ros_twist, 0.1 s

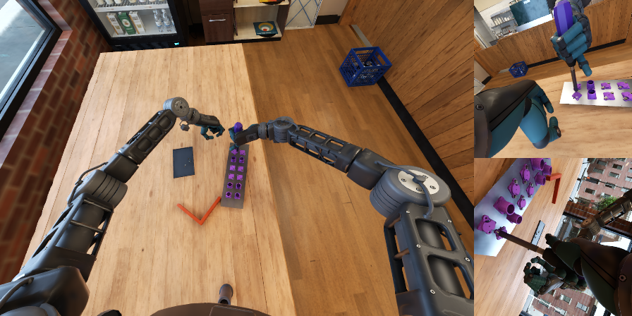R 602 85 141, 59 74 -31, -79 61 -5, 0, tips 66 95 79, 21 30 72, 5 27 64, -12 29 63. L 604 158 59, -22 -13 -97, -53 85 0, 3, tips 18 -34 107, 18 -60 108, 6 -43 74, -10 -40 66. Base. Head 7 66. Camera 219 7 711, 41 5 -91, 12 -99 0

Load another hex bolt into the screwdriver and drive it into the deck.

right_twist: {linear: {x: -0.009, y: 0.002, z: -0.001}, angular: {x: 0.00, y: 0.00, z: 0.00}}
right_gripper: {position: 0.000}
right_thumb: {thumb_x: 0.000, thumb_y: 0.000, thumb_z: 0.000}
right_index: {index_x: 0.000, index_y: 0.000, index_z: 0.000}
right_middle: {middle_x: 0.000, middle_y: 0.000, middle_z: 0.000}
right_ring: {ring_x: 0.000, ring_y: 0.000, ring_z: 0.000}
left_twist: {linear: {x: 0.000, y: 0.000, z: 0.000}, angular: {x: 0.00, y: 0.00, z: 0.00}}
left_gripper: {position: 0.002}
left_thumb: {thumb_x: 0.000, thumb_y: 0.000, thumb_z: 0.000}
left_index: {index_x: 0.000, index_y: 0.000, index_z: 0.000}
left_middle: {middle_x: 0.000, middle_y: 0.000, middle_z: 0.000}
left_ring: {ring_x: 0.000, ring_y: 0.000, ring_z: 0.000}
cmd_vel: {linear: {x: 0.000, y: 0.000}, angular: {z: 0.00}}
head: {pan: 0.00, tilt: 0.00}
